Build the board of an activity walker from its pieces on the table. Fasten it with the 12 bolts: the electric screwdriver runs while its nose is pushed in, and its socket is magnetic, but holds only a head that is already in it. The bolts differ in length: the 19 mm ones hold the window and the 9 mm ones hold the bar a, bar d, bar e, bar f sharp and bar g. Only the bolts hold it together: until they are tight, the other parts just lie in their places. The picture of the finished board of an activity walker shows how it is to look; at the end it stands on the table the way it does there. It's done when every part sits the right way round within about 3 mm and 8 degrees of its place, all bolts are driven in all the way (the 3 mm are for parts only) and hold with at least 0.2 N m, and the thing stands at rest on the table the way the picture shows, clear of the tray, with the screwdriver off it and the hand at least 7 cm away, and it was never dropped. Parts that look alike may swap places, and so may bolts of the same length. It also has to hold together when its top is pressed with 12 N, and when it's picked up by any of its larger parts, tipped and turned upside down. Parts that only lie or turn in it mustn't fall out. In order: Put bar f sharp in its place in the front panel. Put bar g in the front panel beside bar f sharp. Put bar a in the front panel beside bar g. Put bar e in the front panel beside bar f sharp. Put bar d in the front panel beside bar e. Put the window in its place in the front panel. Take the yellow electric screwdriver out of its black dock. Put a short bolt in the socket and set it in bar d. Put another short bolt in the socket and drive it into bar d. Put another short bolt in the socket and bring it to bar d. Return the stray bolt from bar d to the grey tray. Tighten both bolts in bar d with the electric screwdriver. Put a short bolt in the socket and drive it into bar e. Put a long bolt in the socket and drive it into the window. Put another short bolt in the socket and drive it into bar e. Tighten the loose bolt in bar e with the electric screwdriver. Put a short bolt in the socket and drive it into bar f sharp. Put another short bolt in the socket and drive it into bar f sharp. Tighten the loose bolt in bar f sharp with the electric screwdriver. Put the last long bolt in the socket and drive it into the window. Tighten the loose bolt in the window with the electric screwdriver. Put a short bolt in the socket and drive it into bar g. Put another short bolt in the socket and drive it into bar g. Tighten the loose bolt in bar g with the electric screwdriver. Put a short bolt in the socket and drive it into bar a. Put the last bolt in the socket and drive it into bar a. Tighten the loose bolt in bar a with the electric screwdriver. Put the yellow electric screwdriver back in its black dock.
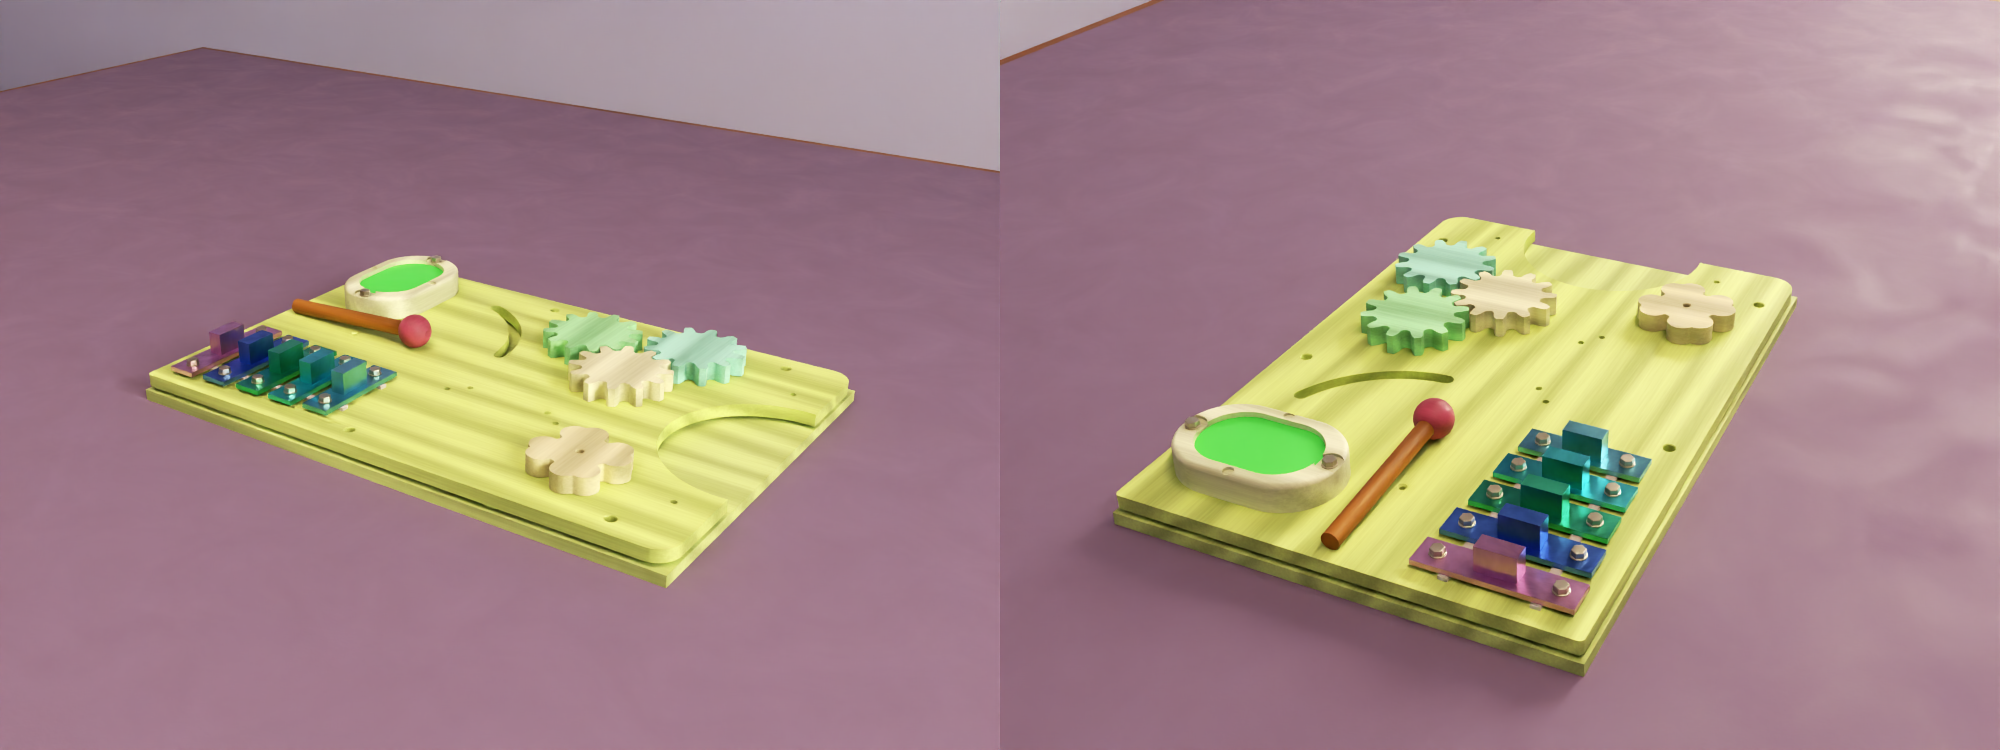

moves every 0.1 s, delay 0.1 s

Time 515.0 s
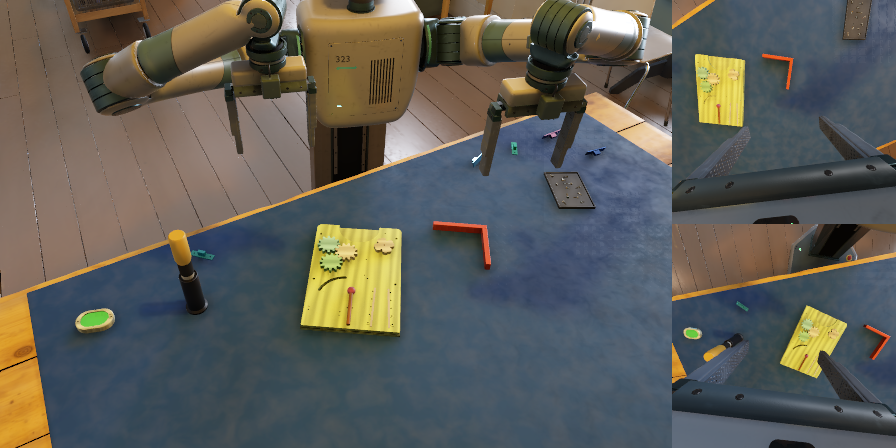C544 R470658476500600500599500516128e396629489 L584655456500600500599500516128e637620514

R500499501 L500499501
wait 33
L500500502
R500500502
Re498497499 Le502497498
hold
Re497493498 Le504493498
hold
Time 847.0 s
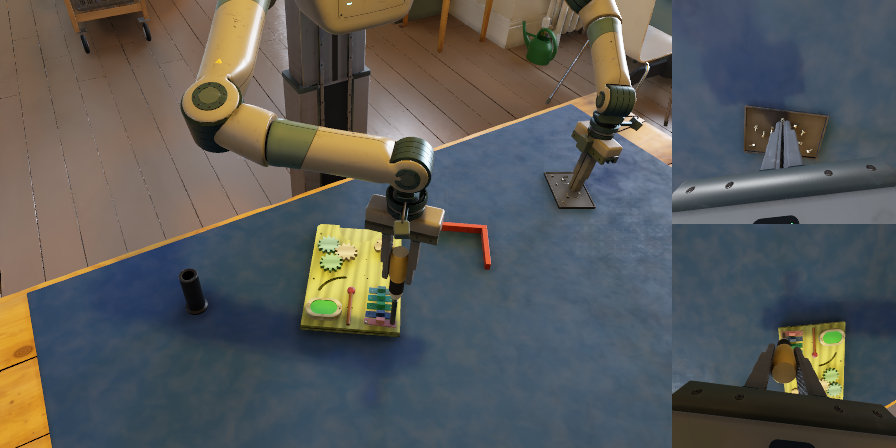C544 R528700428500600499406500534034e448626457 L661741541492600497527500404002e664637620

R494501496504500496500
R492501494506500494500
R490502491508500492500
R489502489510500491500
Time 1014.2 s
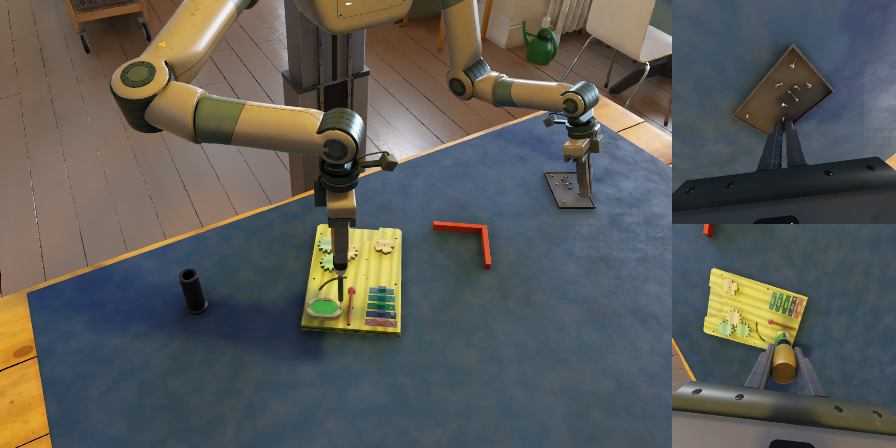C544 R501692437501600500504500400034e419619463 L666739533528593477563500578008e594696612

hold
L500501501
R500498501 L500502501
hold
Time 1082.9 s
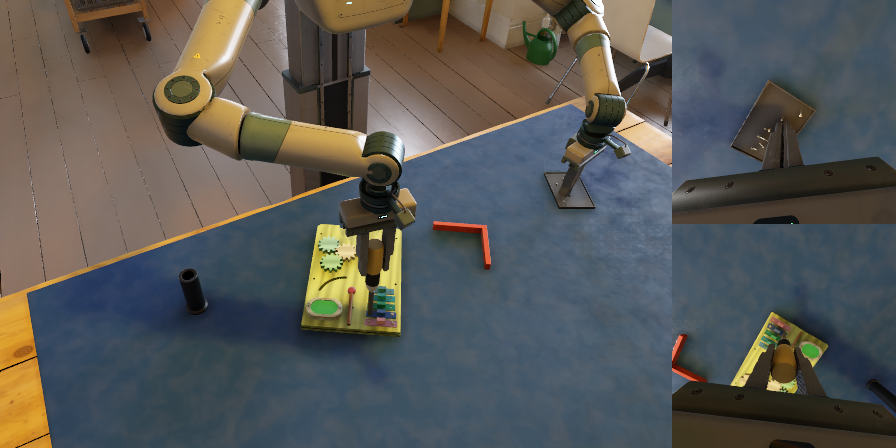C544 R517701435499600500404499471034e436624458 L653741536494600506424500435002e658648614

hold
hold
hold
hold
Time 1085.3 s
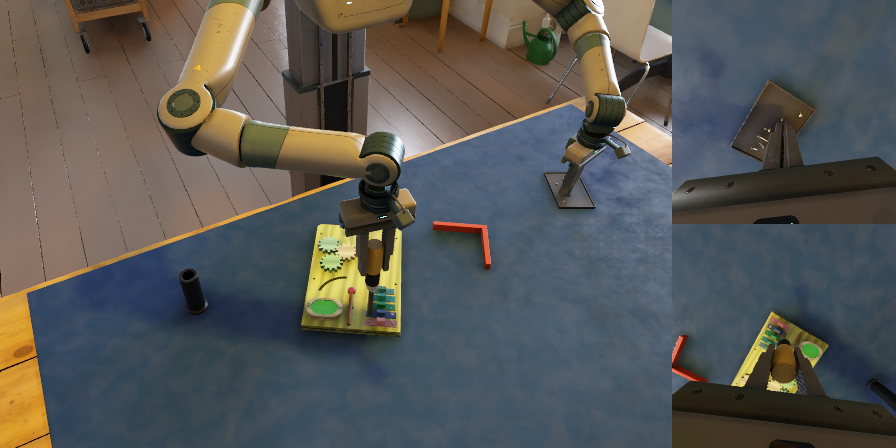C544 R517701434500600500404500472034e436631461 L653741536494600506424500435002e658648614

R501501501500500502500
R505500500500500504500
R508499500500500507500
R511500500500500509500
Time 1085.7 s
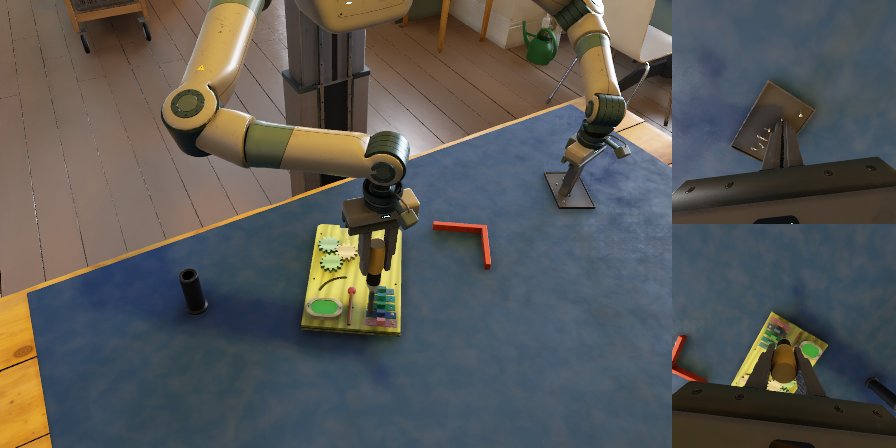C544 R518701434497600500404497472034e438631461 L653741536494600506424500435002e658648614

R514501499501500511500
R516503499501500513500
R517504499501500514500
R517505499501500514500
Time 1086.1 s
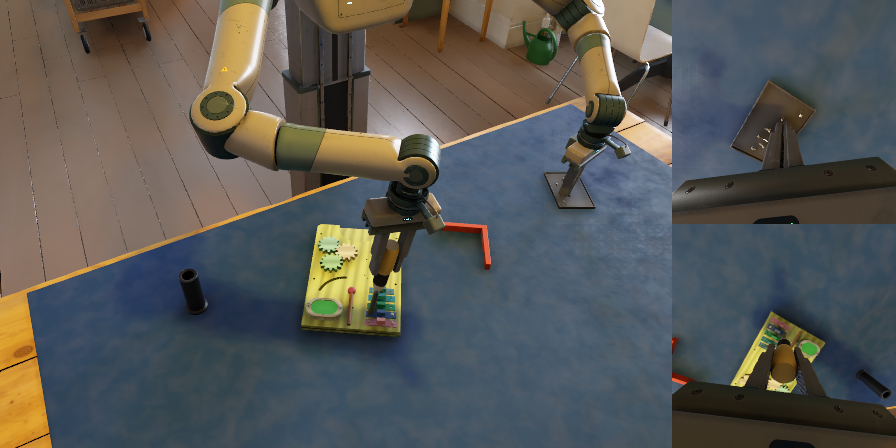C544 R523701434483599501405484471034e450631458 L653741536494600506424500435002e658648614

R517506500501500514500e553496498
R516506500501500513500e553490499
R515506500501500513500e553486500
R513506500501500512500e551486502
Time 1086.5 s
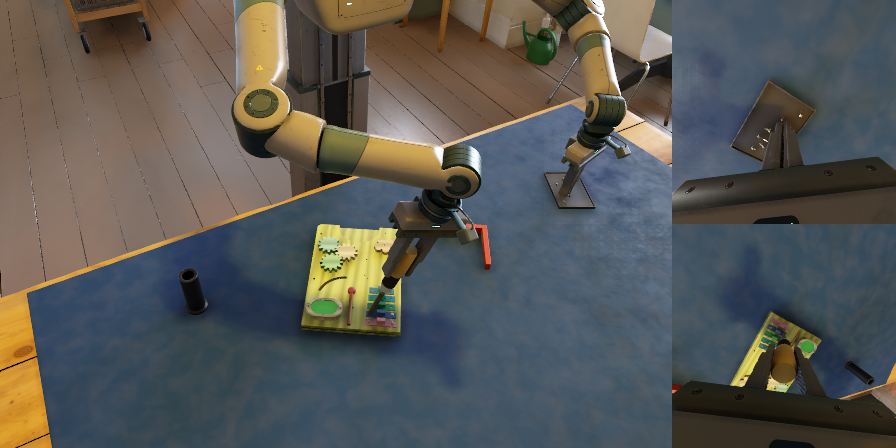C544 R529702433467594503409469471034e468629457 L653741536494600506424500435002e659648614

R511506500501500511500
R508504500500500508500e538492504
R505501500500500506500
R502497500e517490501
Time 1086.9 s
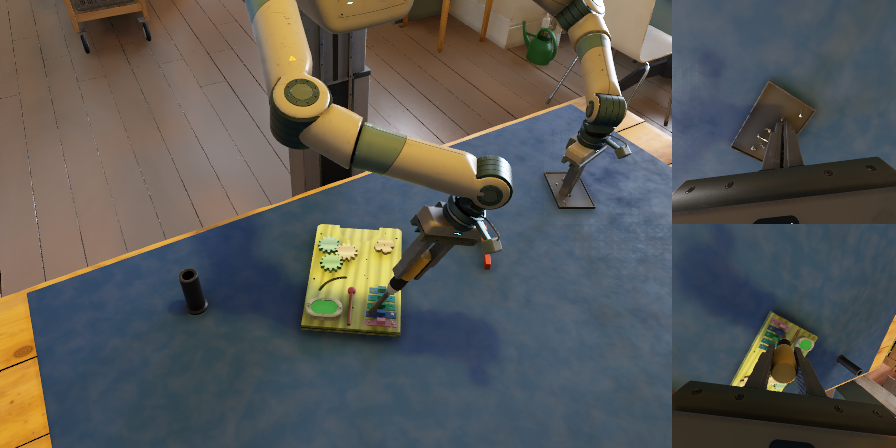C544 R533704433456589503414458471034e483625458 L653741536494600506424500435002e658648614

R500493500
R499487500e505485496
R499483500500500500500
R498480500499500494500e486477490
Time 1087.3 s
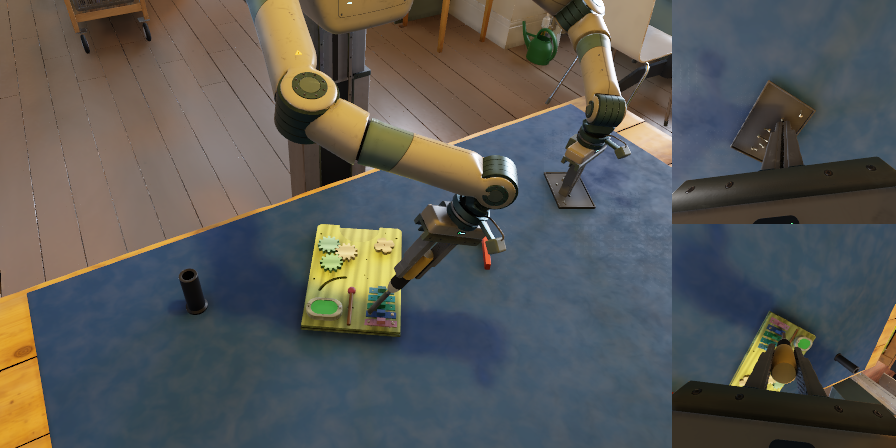C544 R533702433454589503415457471034e486622458 L653741536494600506424500435002e658648614

R495477500499500485500
R491479500498500476500
R488484502498501470500
R488490502498501469500
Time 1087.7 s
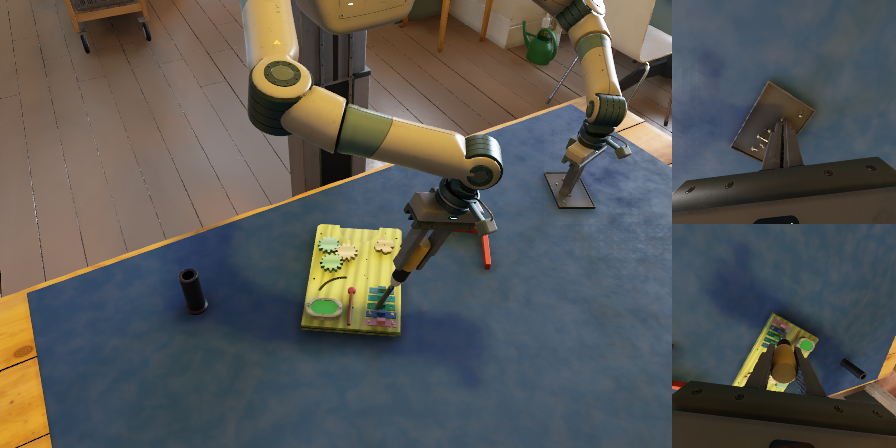C544 R532696433469595501409471471034e475615454 L653741536494600506424499435002e659648614

R489496502499500472500
R492501502499500480500
R495504501
R497505501
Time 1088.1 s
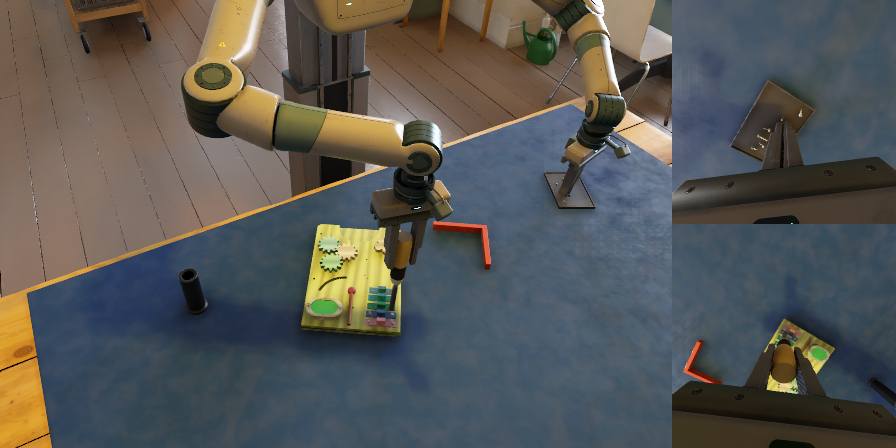C544 R529695433498600500404498472034e450616453 L653741536494600506424500435002e659648614

R498504501
R498503502500500499500
R498501502
R498501502
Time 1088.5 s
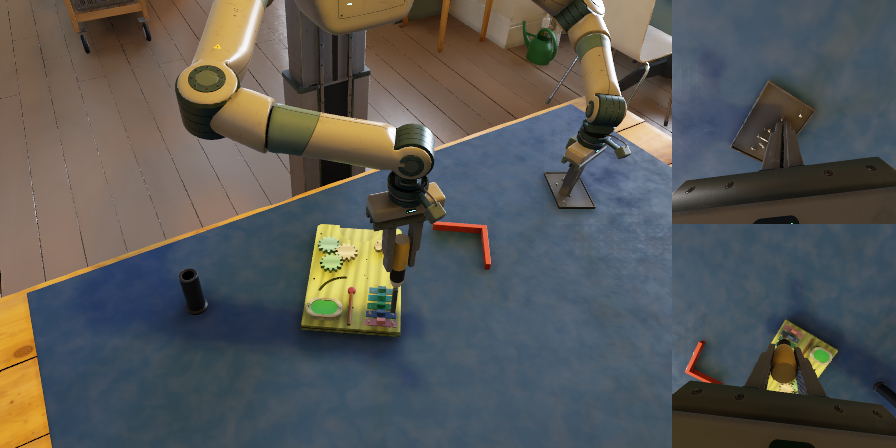C544 R529697433500600499404500472034e447617454 L653741536494600506424500435002e659648614

R498501501
R499501501
hold
R499500501
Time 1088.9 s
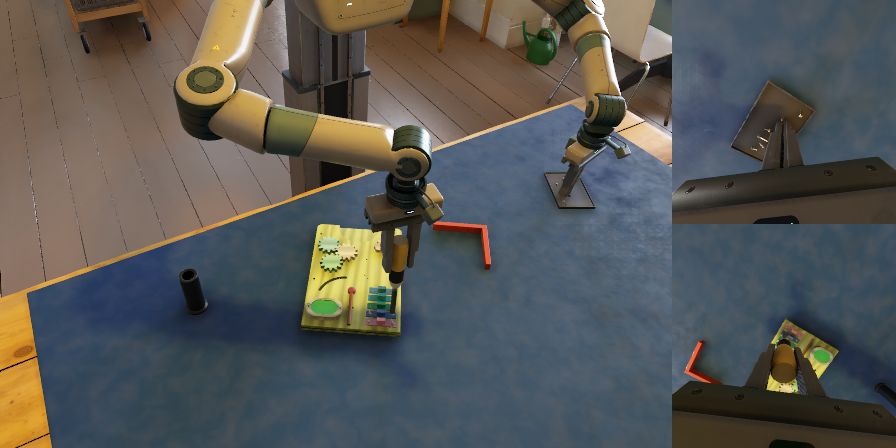C544 R528698434500600499404500472034e446618454 L653741536494600506424500435002e659648614

hold
R499499501
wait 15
R500499500
hold
R500500500
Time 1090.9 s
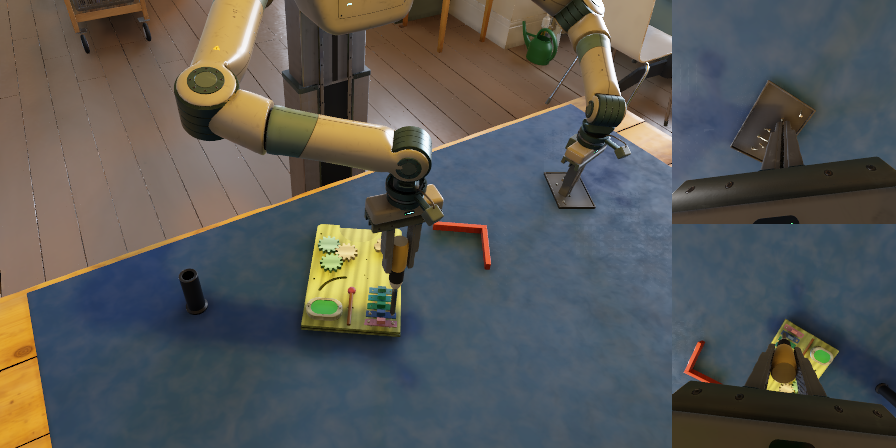C544 R528698434500600499404500472034e446618454 L653741536494600506424500435002e659648614

R499500500
R499500500
R499500500
R499500501
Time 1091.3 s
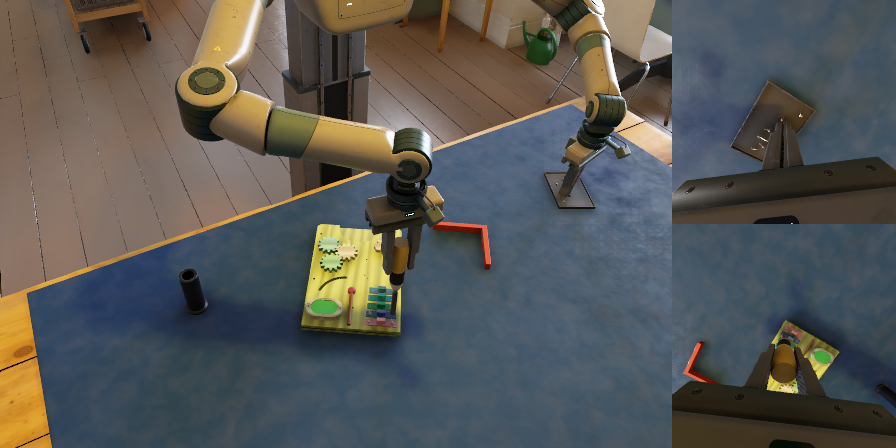C544 R529699433500600500404500472034e447618455 L653741536494600506424500435002e659648614

hold
hold
hold
R499500501
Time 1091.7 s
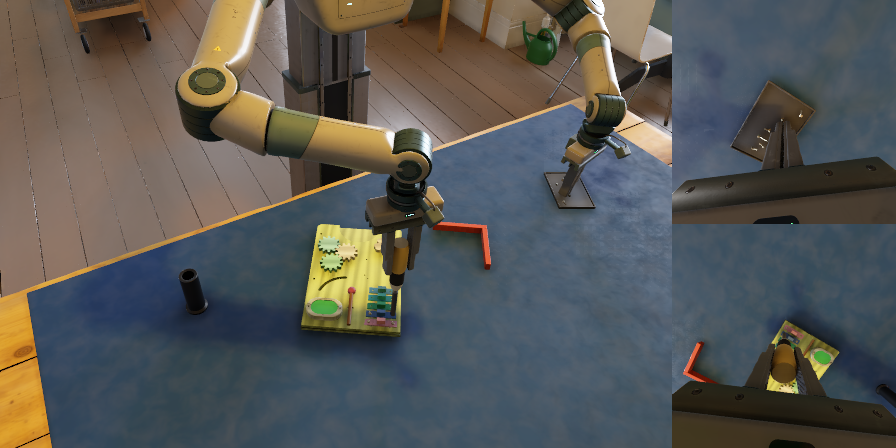C544 R529699433500600499404500472034e447618455 L653741536494600506424500435002e659648614

hold
hold
R499498501
hold
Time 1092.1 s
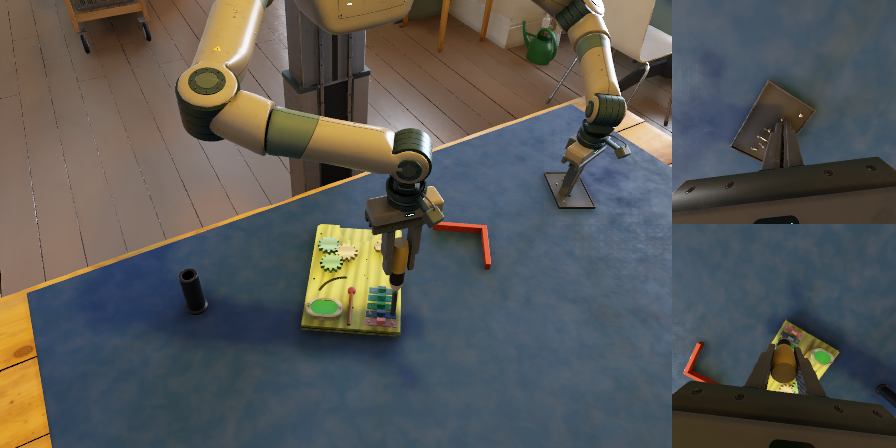C544 R529699433500600499404500472034e447618455 L653741536494600506424500435002e659648614

hold
hold
hold
hold
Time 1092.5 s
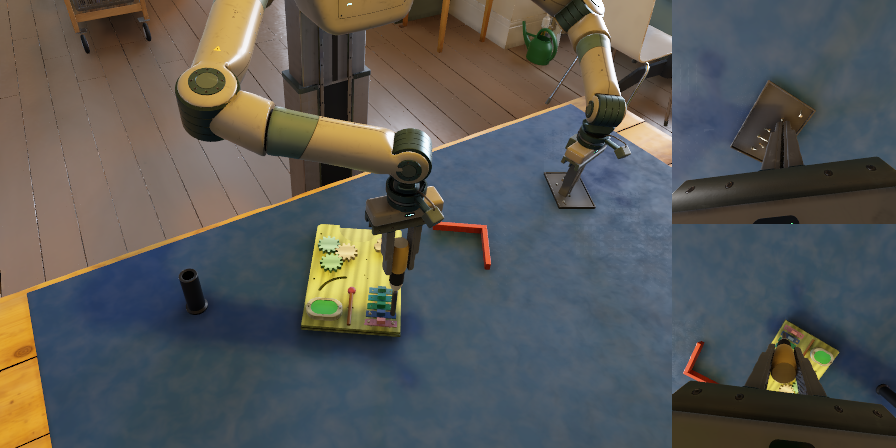C544 R529699433500600499404500472034e447618455 L653741536494600506424500435002e659648614

hold
hold
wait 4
R499499501
R499501501
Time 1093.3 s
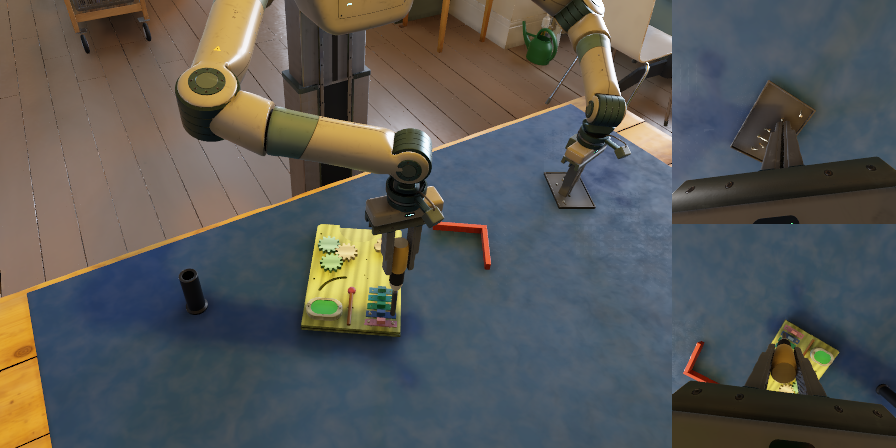C544 R529699433500600500404500472034e447618455 L653741536494600506424500435002e659648614

R499504501
R499507501
hold
hold
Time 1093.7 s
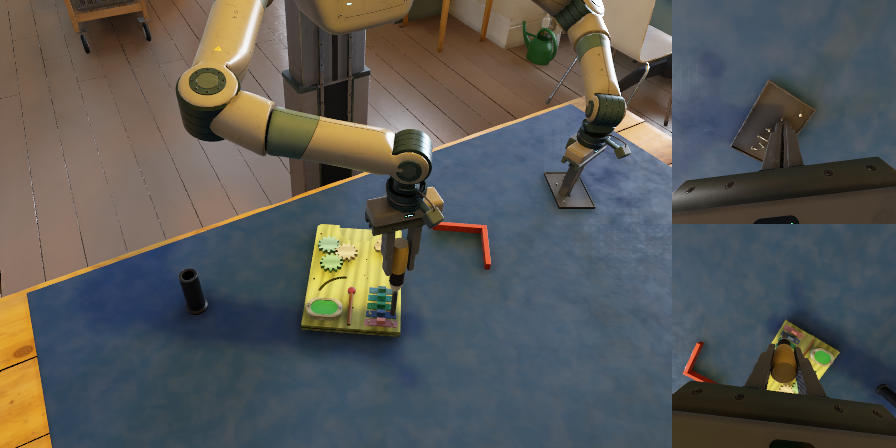C544 R529700433500600499404500472034e447618455 L653741536494600506424500435002e659648614

hold
R499504502
hold
R499504502
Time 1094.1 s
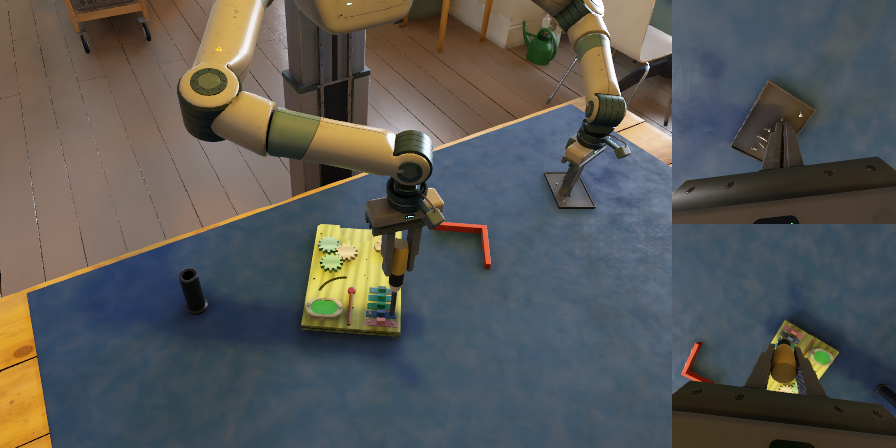C544 R528700433499600500404499472034e447619455 L653741536494600506424500435002e659648614

R498504500
R499504500
hold
R499504501
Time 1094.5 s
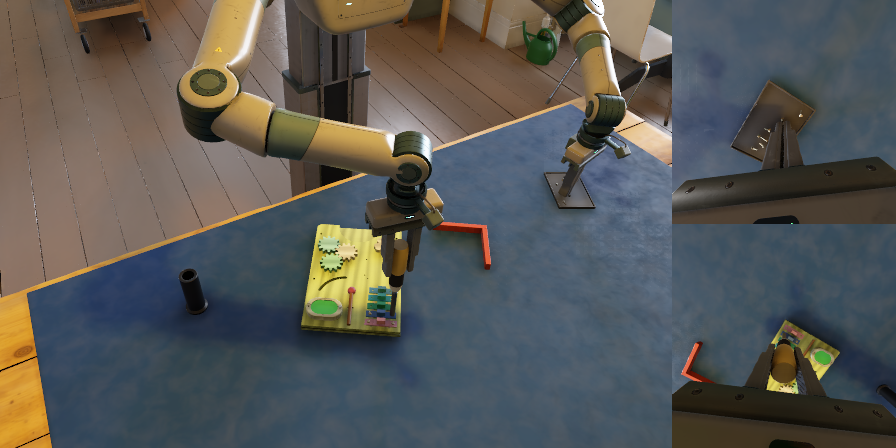C544 R529700433500600500404500472034e447619455 L653741536494600506424500435002e659648614

R499504502
hold
R499504501
R499505500
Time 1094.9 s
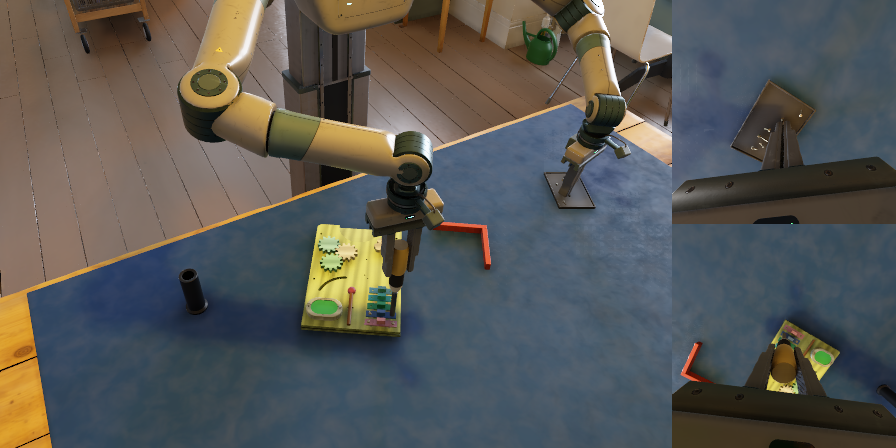C544 R529701433500600499404500472034e447619455 L653741536494600506424500435002e659648614

hold
hold
hold
hold
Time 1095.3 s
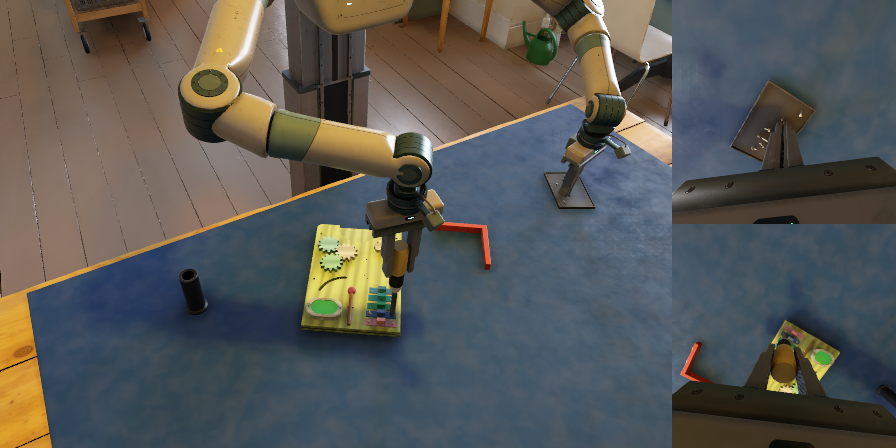C544 R529701433500600500404500472034e448619455 L653741536494600506424500435002e659648614

R499504501
hold
hold
hold
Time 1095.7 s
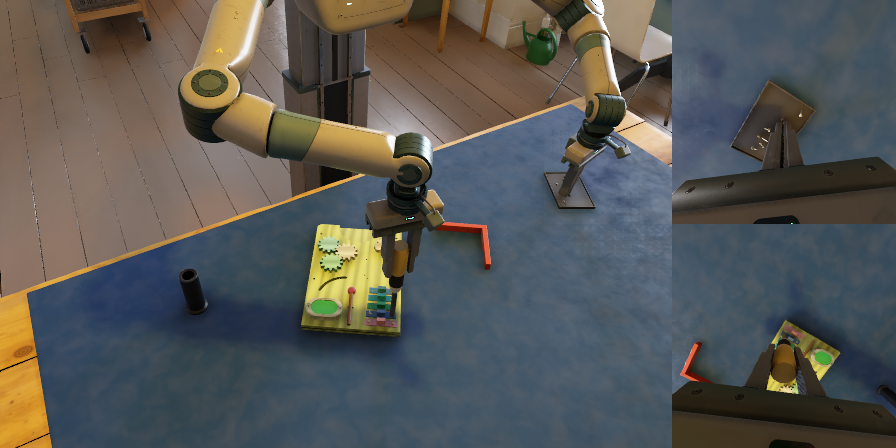C544 R529701433500600499404500472034e448619455 L653741536494600506424500435002e659648614

R499504501
hold
hold
hold
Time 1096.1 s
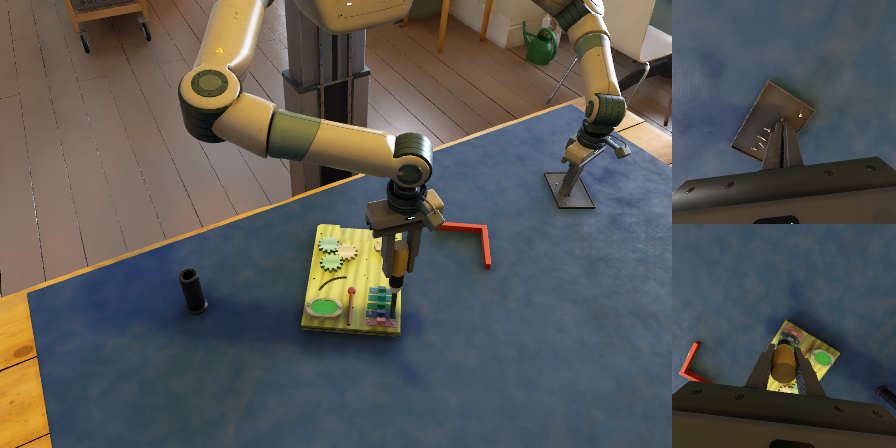C544 R529701433500600499404500471034e448619455 L653741536494600506424500435002e659648614

R499504501
hold
R499505501
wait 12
Re499540513
hold
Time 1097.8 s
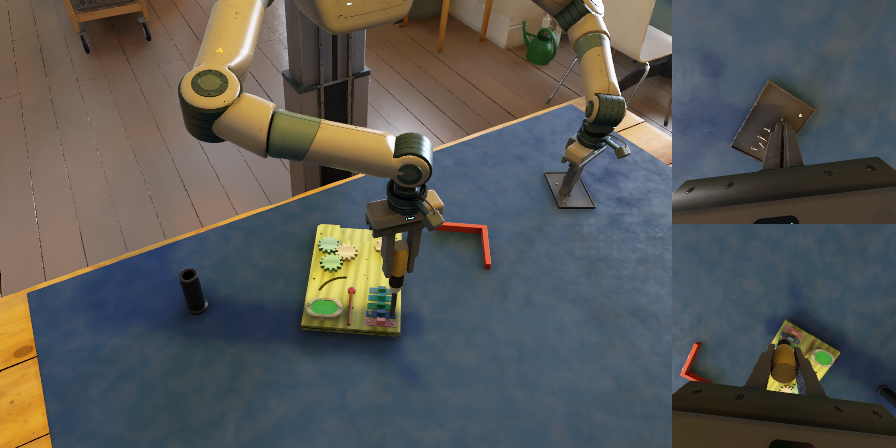C544 R529701433500600499404500472034e448619455 L653741536494600506424500435002e659648614

hold
R497504500
hold
hold
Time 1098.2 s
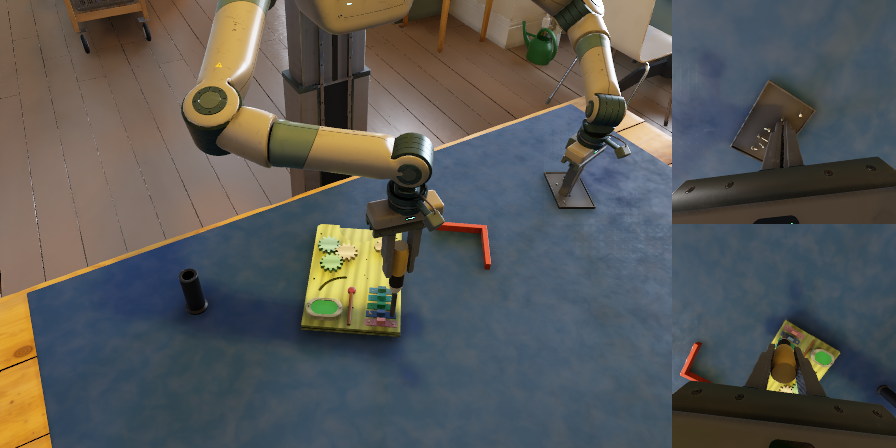C544 R529701433500600499404500472034e447628458 L653741536494600506424500435002e659648614

hold
hold
hold
hold
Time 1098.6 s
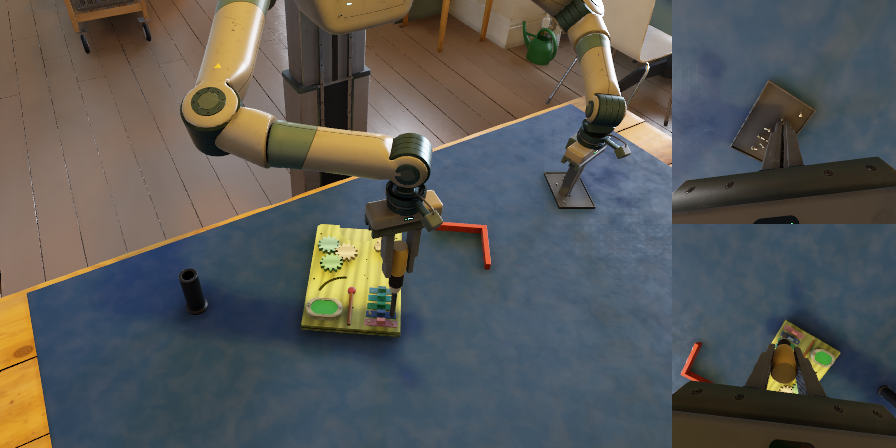C544 R529701433500600500404500472034e447629458 L653741536494600506424500435002e659648614

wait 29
R498501500501500499500
R497499498502500498500 L499498500
R494498495504500496500 L499493501
R492498493506500494500 L497487500
R489500491507501492500 L488478496497502500500
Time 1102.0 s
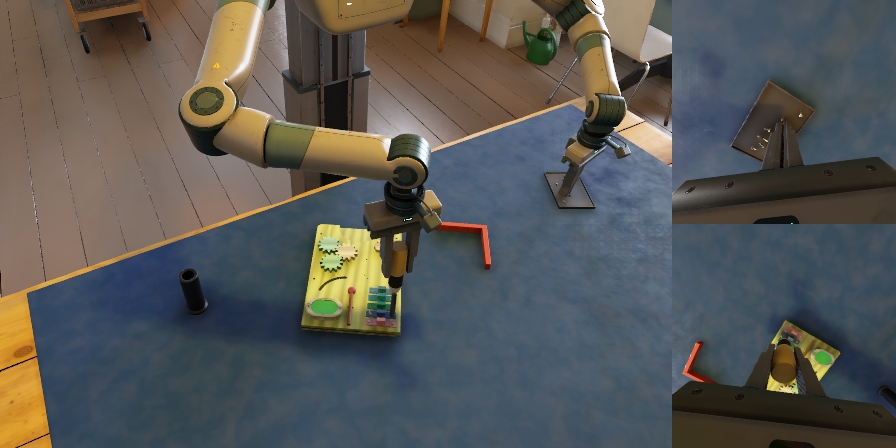C544 R528701433502600501404502471034e446628458 L653740536494600506424500435002e659648614

R488501490508501491500 L477473489495505501500
R487502488510501490500 L461476480491509501500
R487503487510500490500 L447483472488511502500
R487504487511500490500 L438491467486513502500
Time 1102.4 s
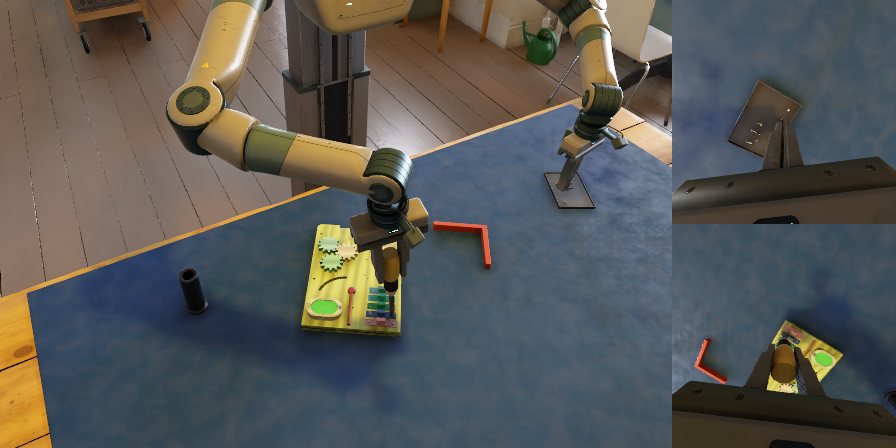C544 R525701429511599511405514473034e440629459 L647733533494600502422496438002e660646615

R487505487510500491500 L435495466484513502500
R488506488510500491500 L435497466484513501500
R488506488510500491500 L434498468484513501500
R490506490509500492500 L434499468484514500500
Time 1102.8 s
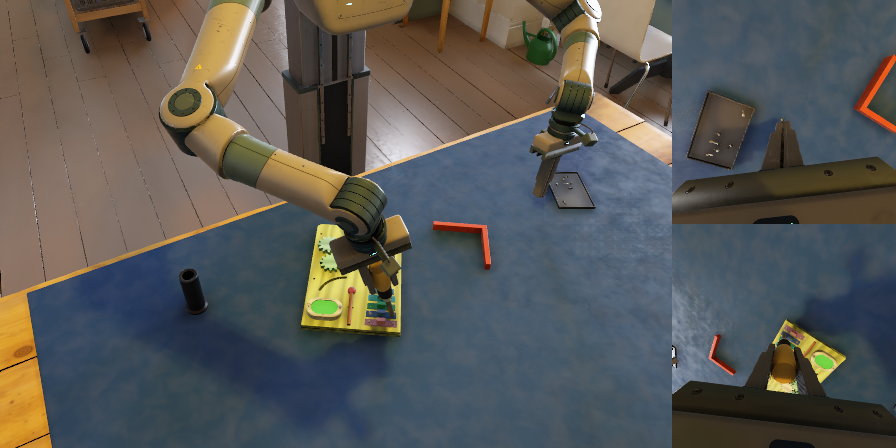C544 R521702425522595523407528475034e438630460 L627731523492599487414486451002e657651613

R491505492507500493500 L433498469483514499500
R494503494505500495500 L433497469483513499500
R496500497503500496500 L433495469483513498500e474530484
R497495499 L434495469483513497500
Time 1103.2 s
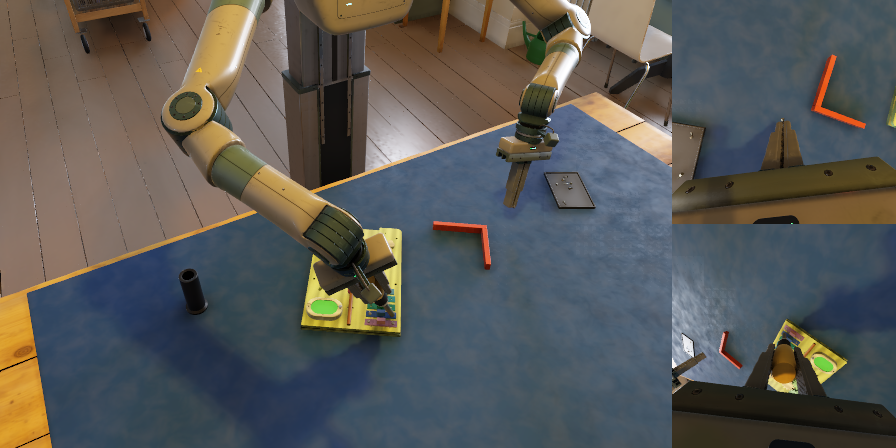C544 R518704421530590532410538479034e438632461 L606731512489595471407480468002e651659608

R498490500 L434495468483513497500
R499485501 L434496469483512496500
R501481504500500501500 L434496469483512496500
R505476514500499503500 L435495468483511495500e461530479
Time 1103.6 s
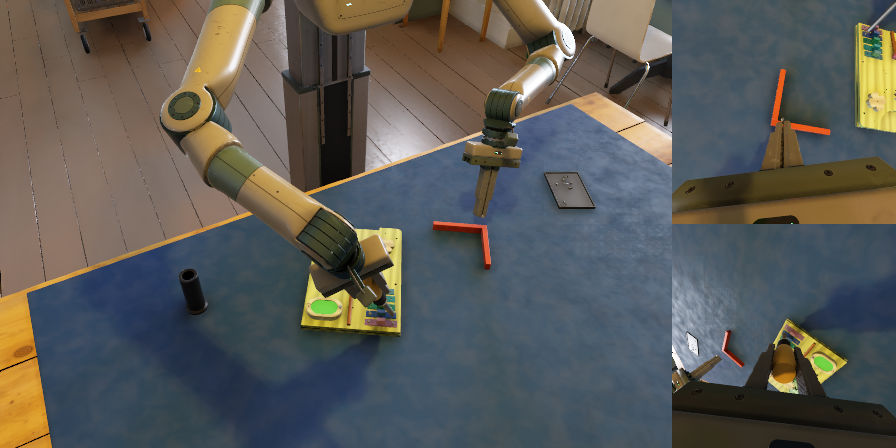C544 R517702421532589533411540479034e438632461 L585730502487589456403479486002e641669602

R509471527500499506500 L435495468483511495500
R513470542501498509500 L435496468483511494500
R516472553501498511500 L435495468482511493500
R517474559501498513500 L436496469483510493500e454524479
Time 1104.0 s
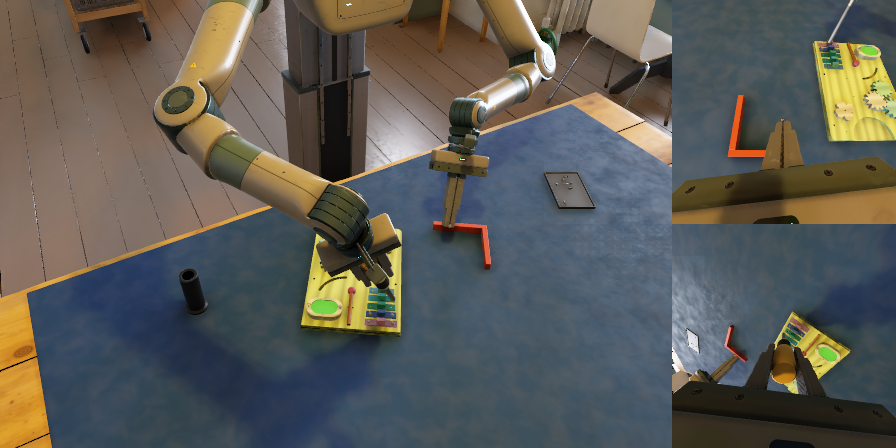C544 R519694427527590533409535478034e436628460 L563728491485580442401483502002e629678595

R518474560500498513500 L436495470483510493500
R516477554500498511500 L440494472484509493500
R513482546500498509500 L446493474485508493500
R508488532 L459493477489506495500
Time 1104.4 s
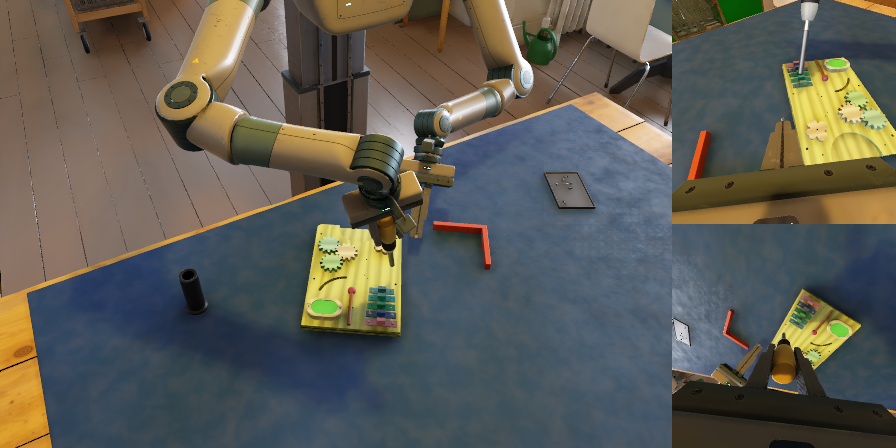C544 R525687445513593533405522476034e438626458 L543727481484569430401493515002e614685588

R505493520 L472493481492504497500
R503496511501500501500 L485494487
R502497507 L493496493
R501497506 L497496496
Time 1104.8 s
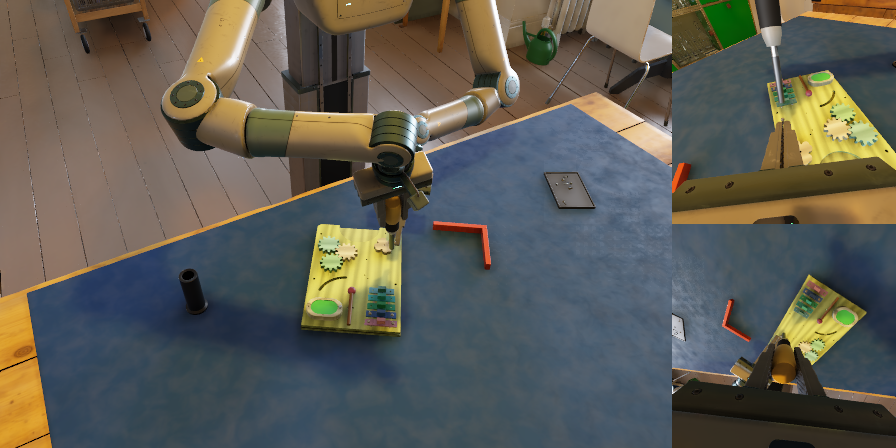C544 R527684453508594534405518475034e441625458 L532725474484562424402499521002e605687583

R501497505 L499496498
R501496504 L500497498
R501497504 L500497498
R501497504
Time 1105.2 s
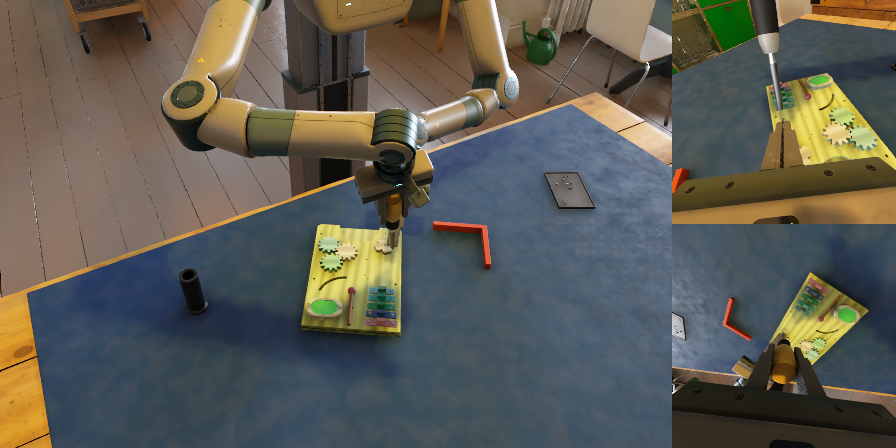C544 R527684454508594534405517475034e441625458 L531725473483562423402499521002e605687582

R501497504 L500497499
R501497504 L501498499
R500497504 L500498499
hold
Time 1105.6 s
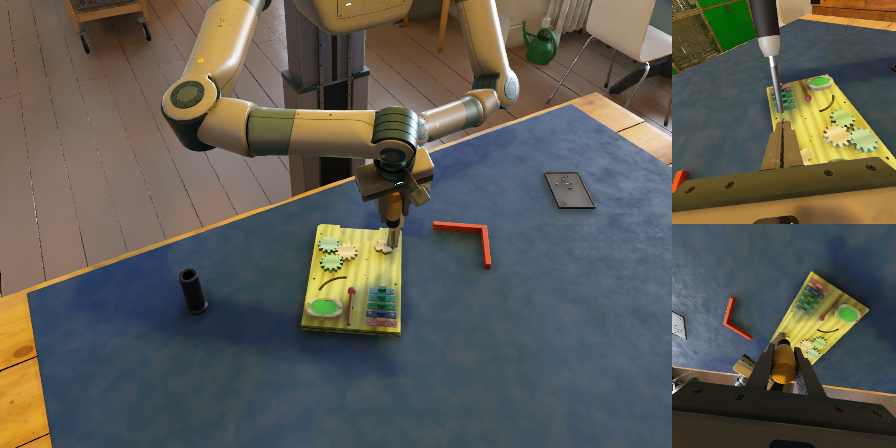C544 R527684455508594534405517475034e441625458 L531724472483562423402499521002e605687581

L500498501
hold
hold
hold
hold
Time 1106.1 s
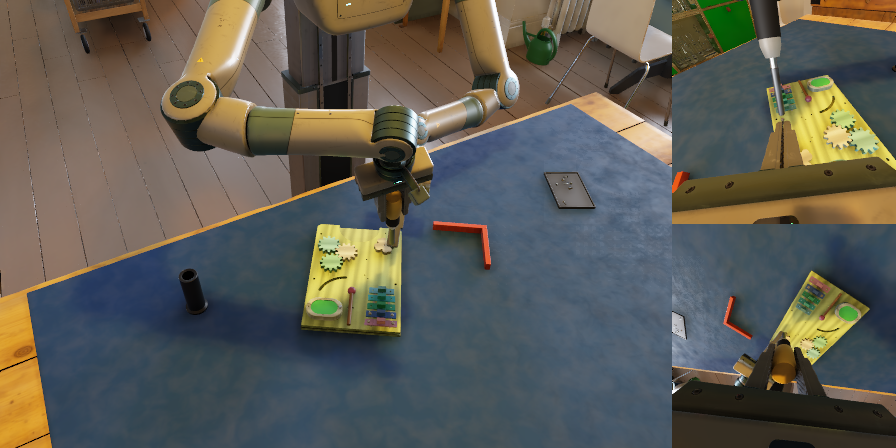C544 R527683456508594534405517475034e440625458 L531724471483562423402499521002e605687580

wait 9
L500499501500500499500
L500497500
L499495499500500498500
L500494499
L500494499
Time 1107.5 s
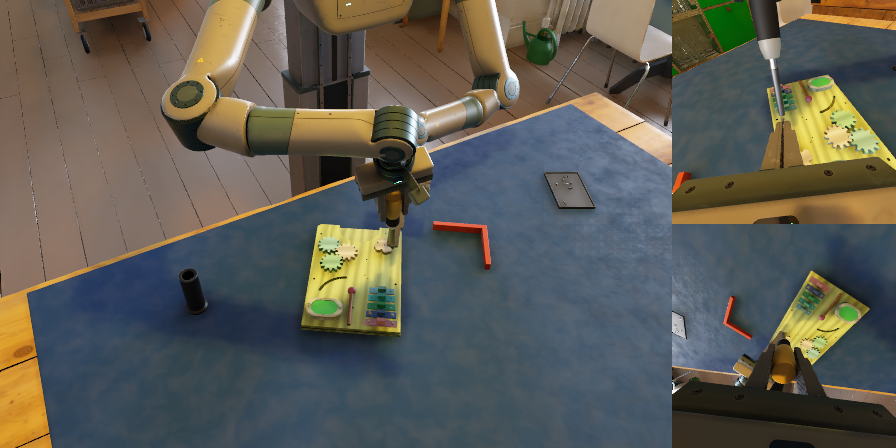C544 R527683456508594534405517475034e440625458 L531723471484562423402500521002e605687580

L500495500
L500496500e498501500
hold
L500498501
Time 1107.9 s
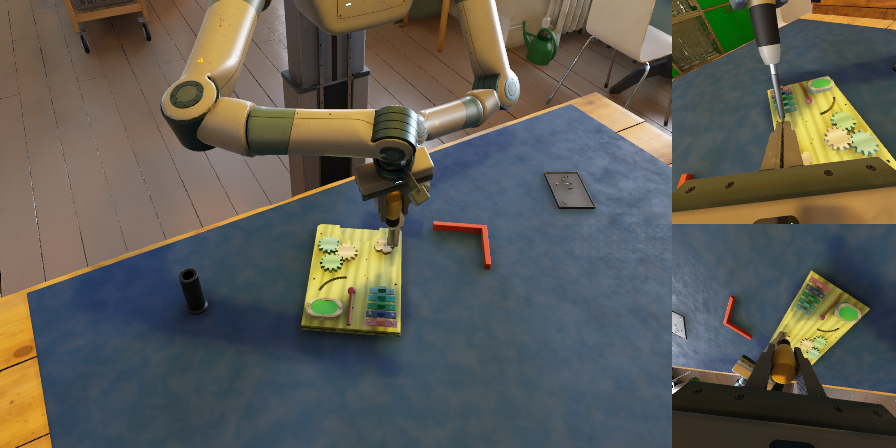C544 R527683456508594534405517475034e440625458 L531722471484563424402501521002e604686579

L499498501
hold
L499499500
L500499500
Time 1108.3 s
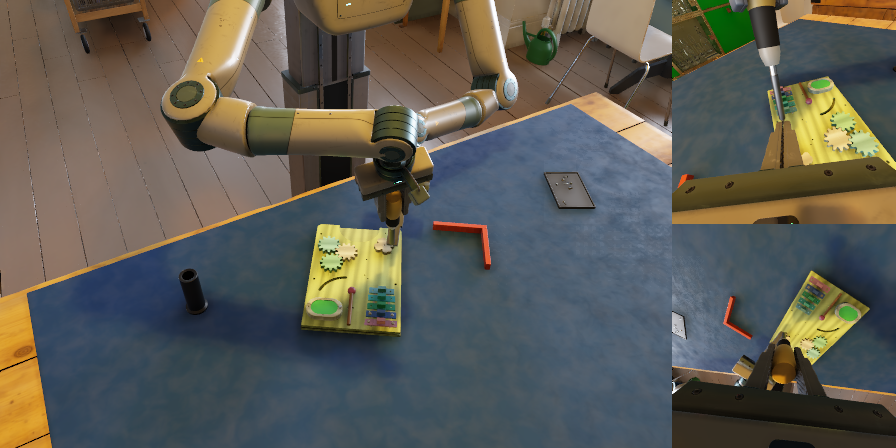C544 R527683456508594534405517475034e440625458 L530722471484562423402501521002e604687579

L501498500
hold
L501497502
L500497502
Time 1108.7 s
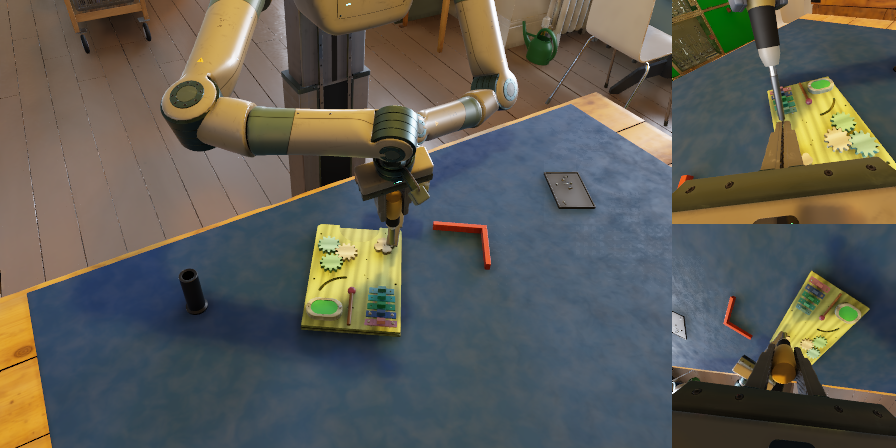C544 R527683456508594534405518475034e440625458 L530722470484563424402501521002e604687579

L499498501
R501498502500498500500
R501499501499490497500 L500498500
R501498502498482493500 L501498501
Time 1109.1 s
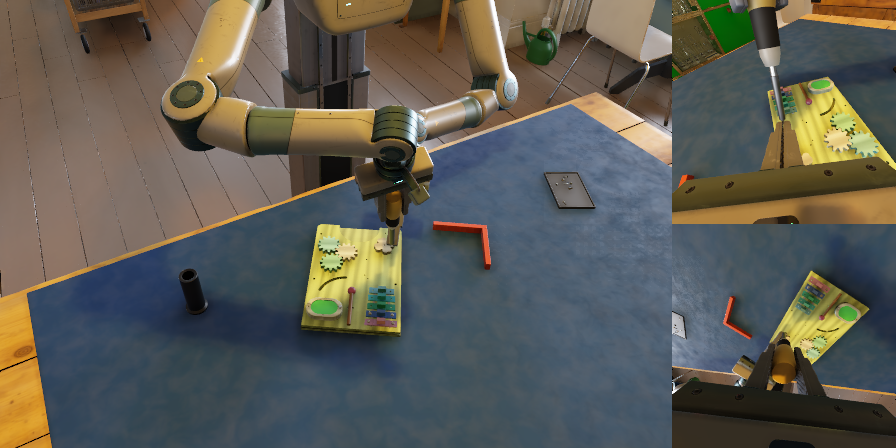C544 R527683456508594534405517475034e441625458 L530722470485563424402501521002e603687579

R501498502498476491500 L501498502
R501498502498474490500 L501499503
R500498501498473490500
R500498501498473489500 L500499502
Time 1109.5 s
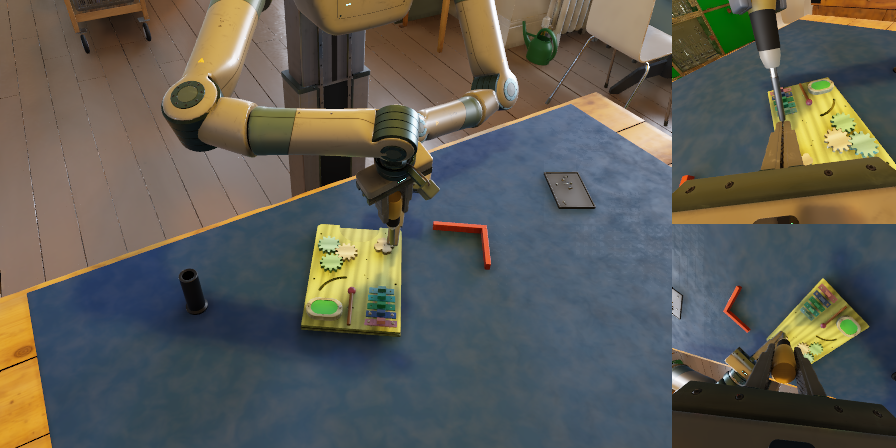C544 R527683456508594534414524454034e441625458 L530721470484562423402501521001e604687579

R500498501497473489500 L500499501
R500498501497473489500
R501498501497472490500 L501499501
R501498501497472489500
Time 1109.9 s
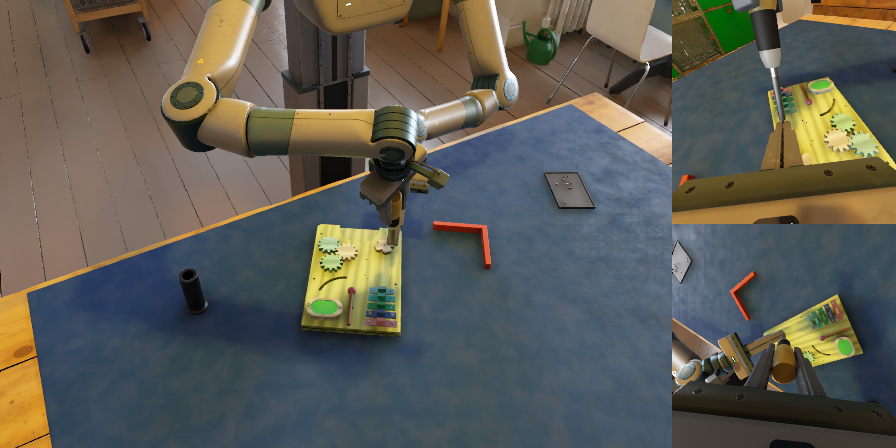C544 R527683456508594534436531430034e440626458 L530721470485562423402501521002e604687579

R501498501497473490500
R500498501497473490500 L500498502
R500497501497473490500
R500497501497472490500 L499499501
